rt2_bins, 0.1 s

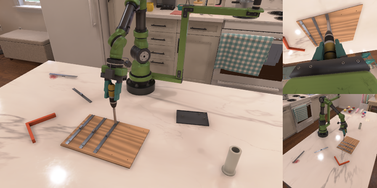R 363 3 169, 34 -3 -94, 7 100 -1, 35. Camera 988 351 632, -79 -28 -54, -33 95 -1

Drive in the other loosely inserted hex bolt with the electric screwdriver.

0 126 128 127 128 128 128 252
